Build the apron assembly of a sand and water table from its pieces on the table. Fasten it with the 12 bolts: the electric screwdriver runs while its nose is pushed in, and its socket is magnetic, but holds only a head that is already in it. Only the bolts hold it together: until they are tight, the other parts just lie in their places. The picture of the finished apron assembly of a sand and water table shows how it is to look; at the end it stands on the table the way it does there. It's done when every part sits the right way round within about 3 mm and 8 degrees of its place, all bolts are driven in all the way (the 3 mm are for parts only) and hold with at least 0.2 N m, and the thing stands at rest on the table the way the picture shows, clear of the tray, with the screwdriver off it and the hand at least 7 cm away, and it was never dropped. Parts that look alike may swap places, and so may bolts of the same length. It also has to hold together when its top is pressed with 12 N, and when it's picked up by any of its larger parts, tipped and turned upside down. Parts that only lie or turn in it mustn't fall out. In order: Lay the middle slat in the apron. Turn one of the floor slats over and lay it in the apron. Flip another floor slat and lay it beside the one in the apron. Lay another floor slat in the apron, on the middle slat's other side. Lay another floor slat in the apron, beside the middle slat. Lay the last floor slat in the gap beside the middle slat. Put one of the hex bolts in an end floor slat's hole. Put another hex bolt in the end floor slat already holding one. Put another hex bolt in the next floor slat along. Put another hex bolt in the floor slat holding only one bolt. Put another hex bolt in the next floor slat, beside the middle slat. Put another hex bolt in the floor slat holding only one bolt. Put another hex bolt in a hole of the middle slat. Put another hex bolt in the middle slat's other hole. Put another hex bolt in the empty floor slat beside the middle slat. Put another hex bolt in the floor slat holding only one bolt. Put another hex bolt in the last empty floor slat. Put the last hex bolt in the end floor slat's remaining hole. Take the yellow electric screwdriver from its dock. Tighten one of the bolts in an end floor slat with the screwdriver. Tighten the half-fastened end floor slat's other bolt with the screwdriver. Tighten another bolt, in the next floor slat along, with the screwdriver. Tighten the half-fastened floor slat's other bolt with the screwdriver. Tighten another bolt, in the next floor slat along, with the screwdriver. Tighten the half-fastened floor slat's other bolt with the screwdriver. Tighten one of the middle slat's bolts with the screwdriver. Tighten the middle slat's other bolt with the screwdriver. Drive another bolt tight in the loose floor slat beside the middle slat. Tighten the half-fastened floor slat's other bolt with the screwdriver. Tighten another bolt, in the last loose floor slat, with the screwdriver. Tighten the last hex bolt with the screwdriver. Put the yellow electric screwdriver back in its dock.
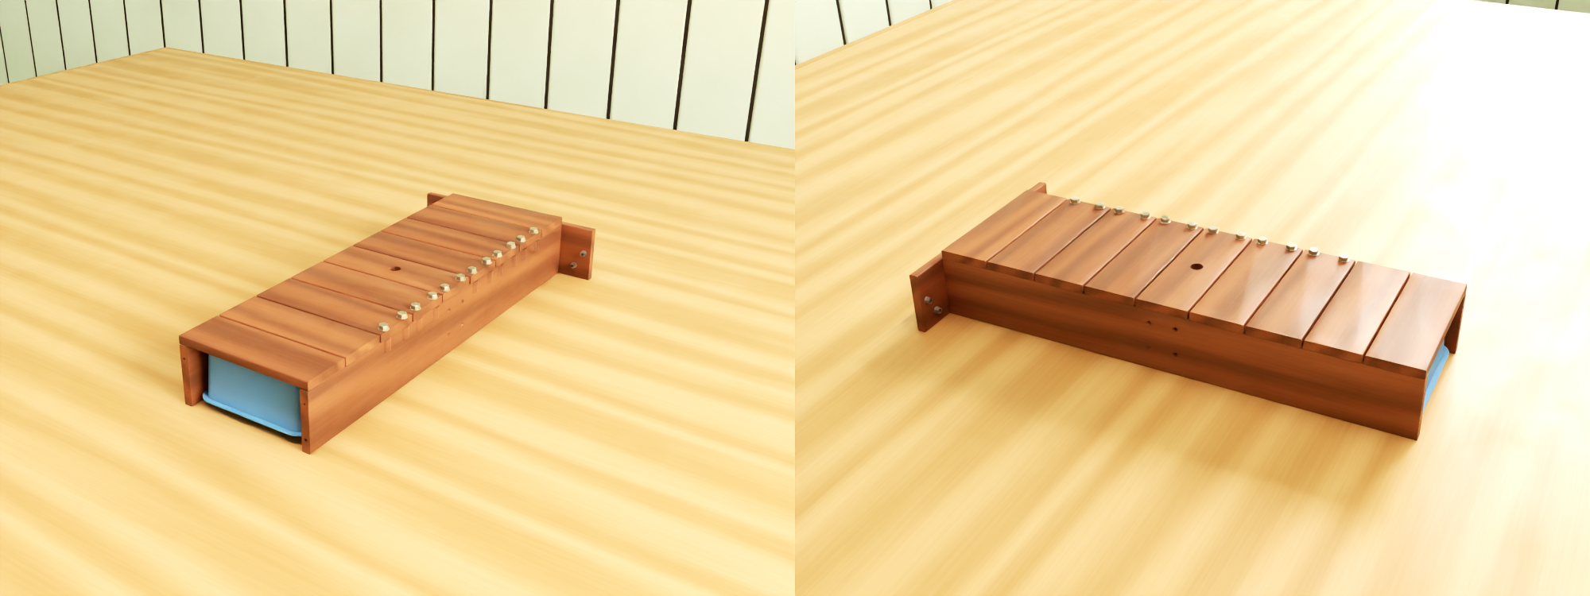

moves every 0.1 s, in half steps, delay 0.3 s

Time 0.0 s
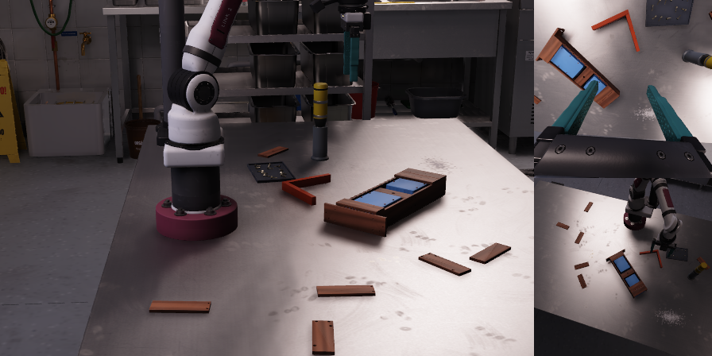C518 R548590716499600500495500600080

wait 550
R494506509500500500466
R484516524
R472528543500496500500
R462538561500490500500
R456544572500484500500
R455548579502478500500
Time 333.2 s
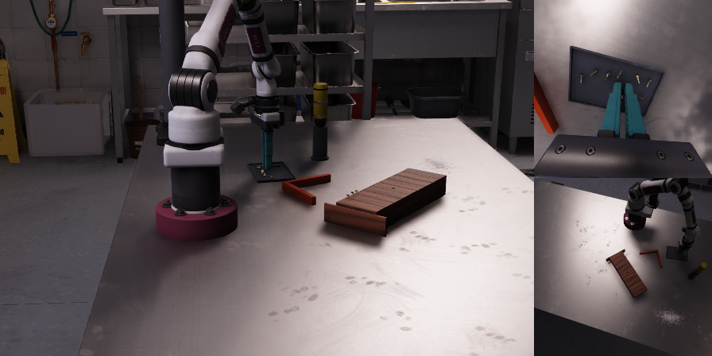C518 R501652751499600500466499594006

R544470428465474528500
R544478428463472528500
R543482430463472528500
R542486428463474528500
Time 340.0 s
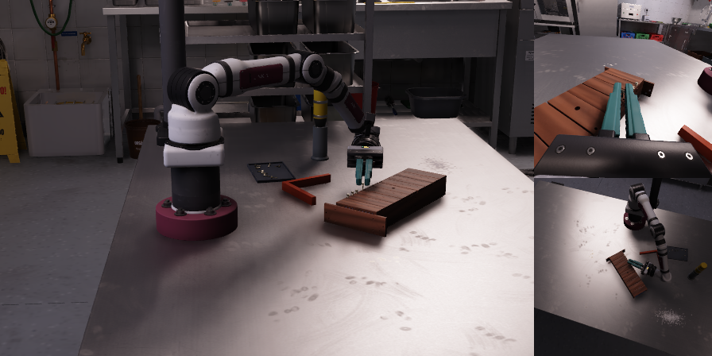C518 R552639675485515402401501516006

R500502500
R500504500
R500504500
R500504500
hold
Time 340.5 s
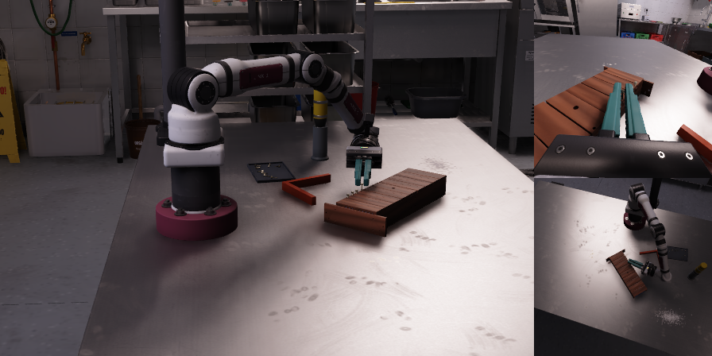C518 R552639675485515402401501516006

R500502500
hold
hold
hold
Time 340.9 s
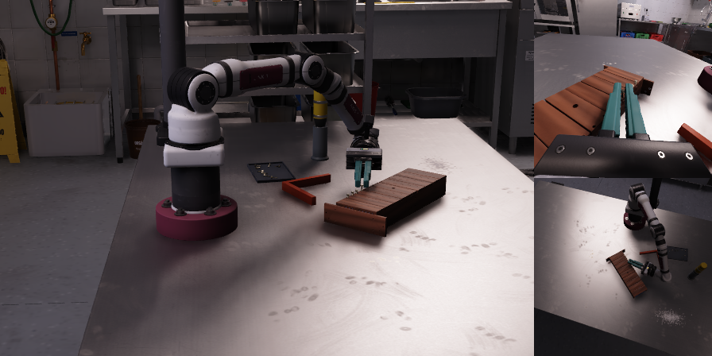C518 R552640675485515402401501516006

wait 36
R500502500
R500504500
R500506500
R500506500500500500514
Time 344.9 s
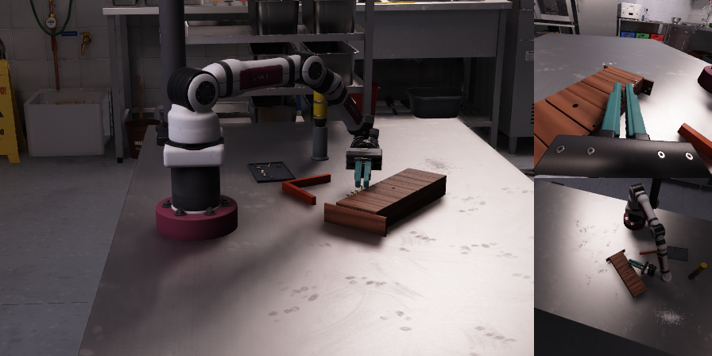C518 R552640675485515402401501516006

R500504500500500500506
hold
hold
hold
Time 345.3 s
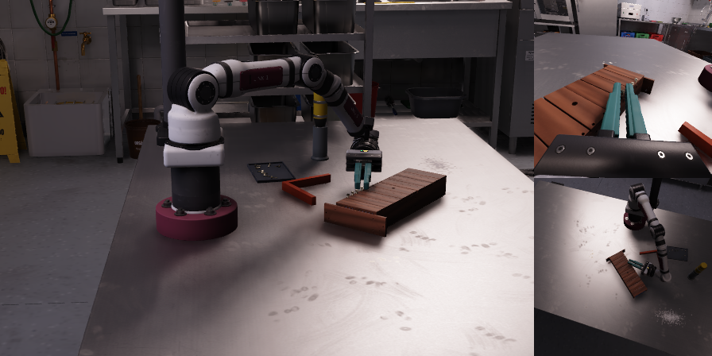C518 R552641675484514402401501516014

R498490502
R497474505
R488466523504498499500
R479472545508496500500
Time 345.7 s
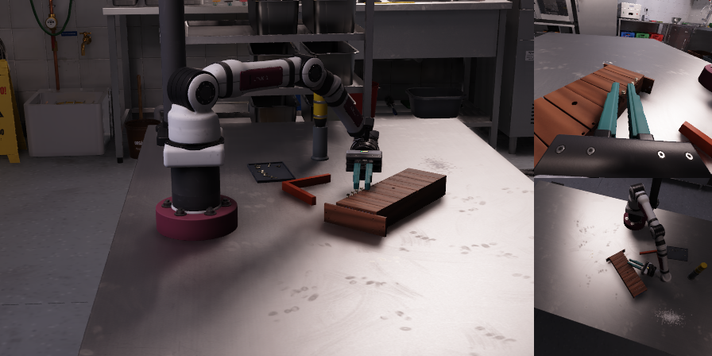C518 R552641675484515402401501516012

R467482568517492505500
R460490582528488506500
R456494585537486509500
R457498580543484510500
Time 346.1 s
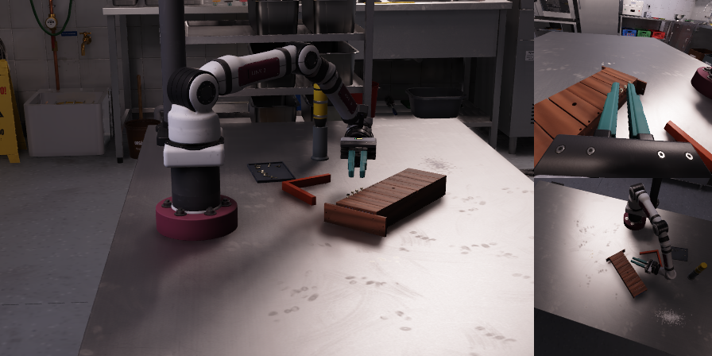C518 R549635681487519403401501514012

R459500578545482509500
R461500578545482509500
R461502578545482511500
R462506575547482511500
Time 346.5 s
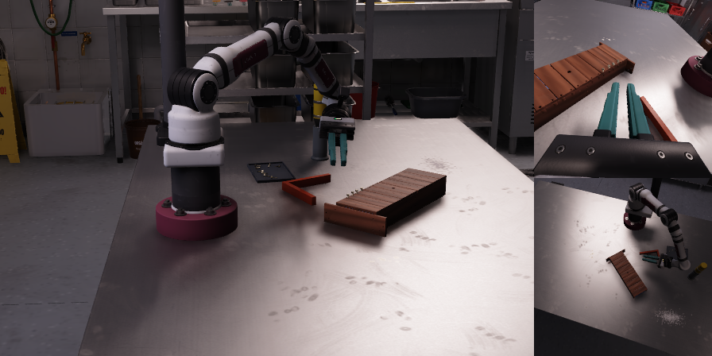C518 R540634698496543410400492501012

R462508575547484511500
R461508578547484511500
R461508579547482509500
R461508579545482509500
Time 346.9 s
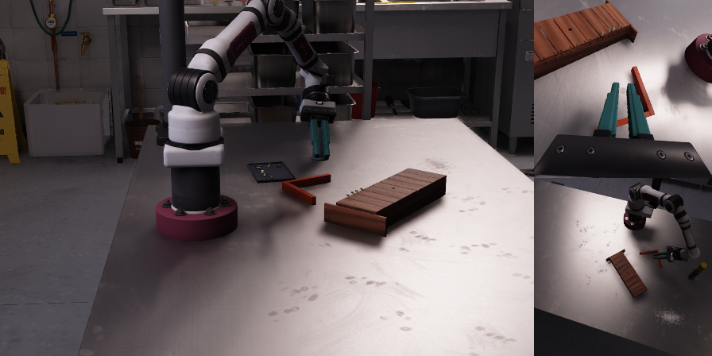C518 R532635713503568427402487484012

R463510577545482511500
R463510577547482511500
R463514577547482511500
R463516577547480509500
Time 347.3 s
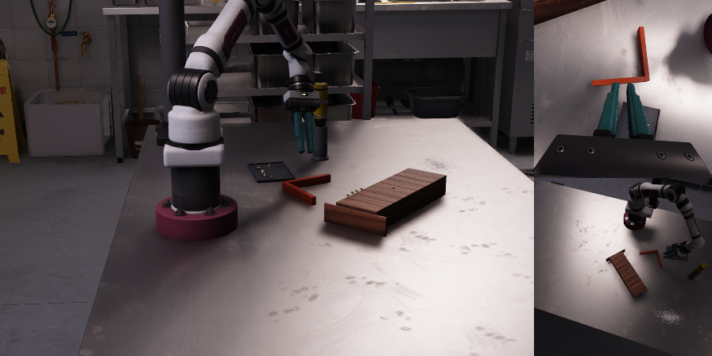C518 R524637729506587452406488467012

R465526577543482510500
R465538579538486508500
R471548565528490506500
R478552543517494505500
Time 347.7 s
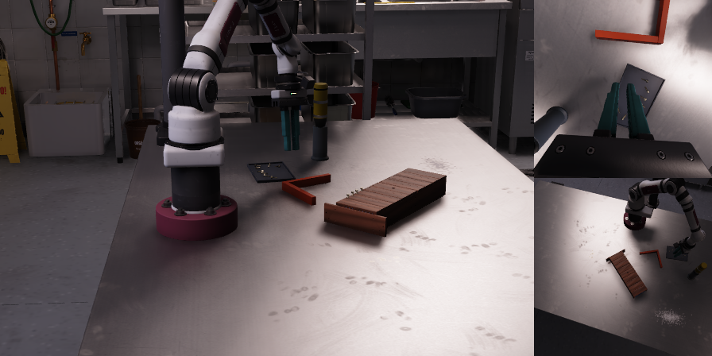C518 R516640744504598482413494452012

R488546521509496502500
R496534509
R498520502
R500510500502500500500
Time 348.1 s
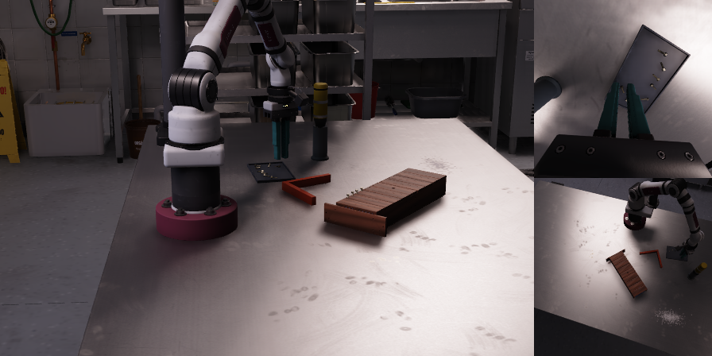C518 R510650755500600497416498446012

hold
hold
hold
hold
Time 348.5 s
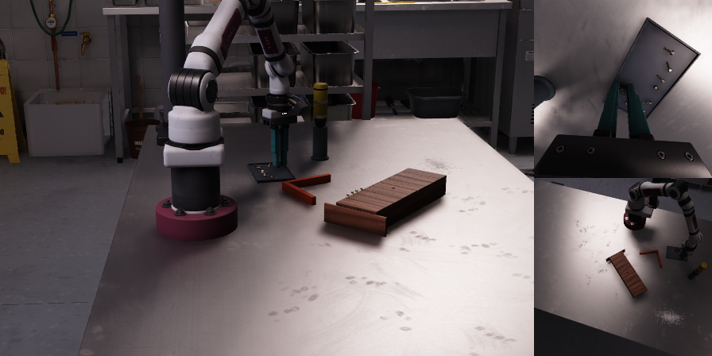C518 R510653756500600499416499445012

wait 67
R500502500500498500500
R502504502500494500500
R500506498500494500500
R494504491
R492502489
R494504493
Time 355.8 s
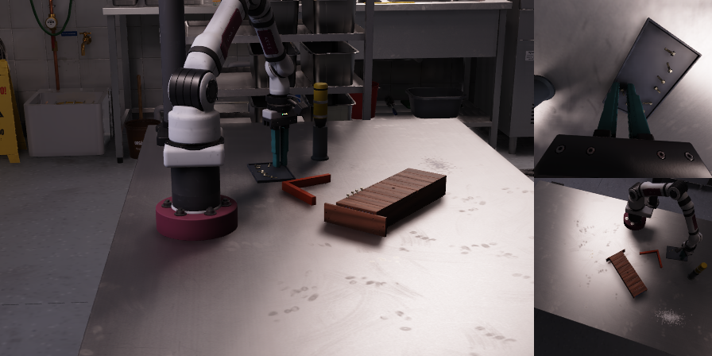C518 R510654756500600499417499444012

R497506496
R500508498
R500506502
hold
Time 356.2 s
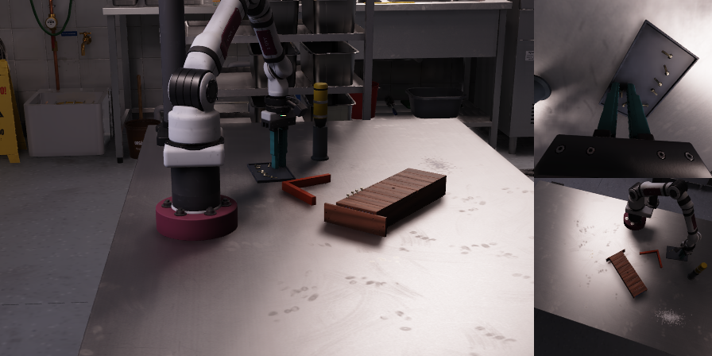C518 R509654754500600499418500443012

hold
hold
hold
hold
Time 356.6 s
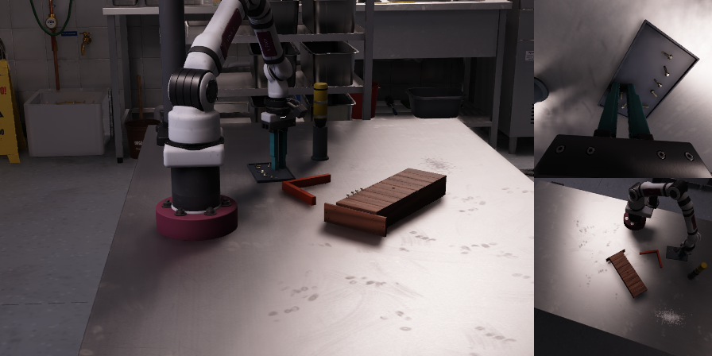C518 R509655754500600499418499443012

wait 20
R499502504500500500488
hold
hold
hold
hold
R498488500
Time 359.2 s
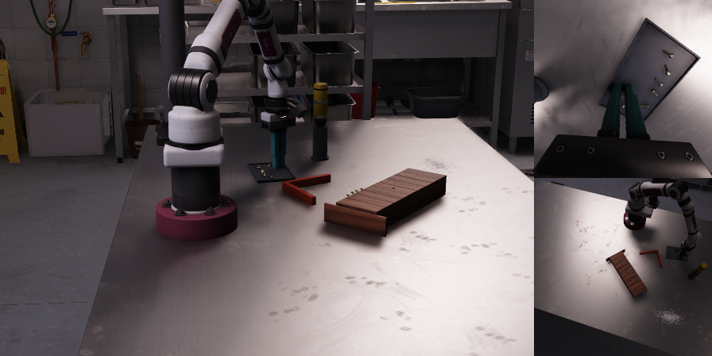C518 R509655755500600499418499443006

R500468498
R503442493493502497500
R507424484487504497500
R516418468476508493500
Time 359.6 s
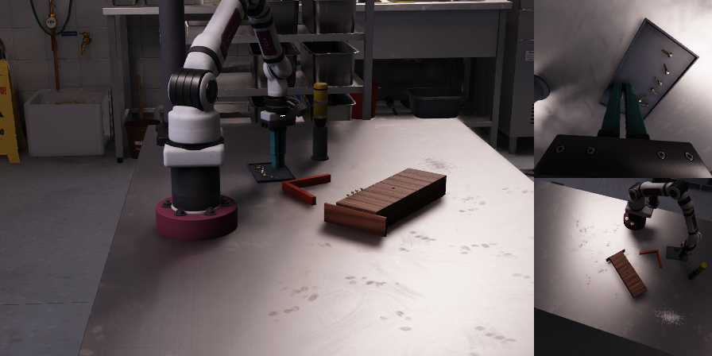C518 R508654755500600499418500443006

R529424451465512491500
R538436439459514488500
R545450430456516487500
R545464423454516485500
